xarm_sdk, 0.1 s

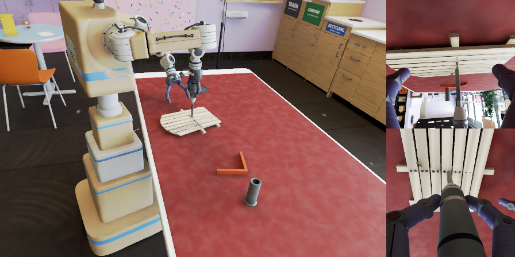R 403 -166 166, 4 4 -100, 0 100 4, 25, tips 0 -18 145, 0 24 147. L 394 -27 74, -3 -71 -70, 100 -5 1, 109, tips 0 63 146, 0 -62 147. Base. Camera -248 -1185 758, 45 70 -56, 86 -51 6
right.set_servo_cartesian([402.7, -166.4, 166.1, 177.7, 2.1, 180.0])
right.set_gripper_position(171)
right.move_thumb(0.0, -18.4, 144.6)
right.move_index(0.0, 23.6, 146.6)
left.set_servo_cartesian([394.3, -27.0, 74.0, 179.1, 45.2, 86.4])
left.set_gripper_position(736)
left.move_thumb(0.0, 63.3, 146.4)
left.move_index(0.0, -62.4, 146.8)
base.move(0.0, 0.0, 0.0)

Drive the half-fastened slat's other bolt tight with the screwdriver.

right.set_servo_cartesian([403.1, -166.1, 160.7, 177.7, 2.1, 180.0])
right.set_gripper_position(69)
right.move_thumb(0.0, 5.9, 133.1)
right.move_index(0.0, -15.6, 126.5)
left.set_gripper_position(735)
left.move_thumb(0.0, 63.0, 146.3)
left.move_index(0.0, -62.7, 146.8)
base.move(0.0, -0.1, 0.0)
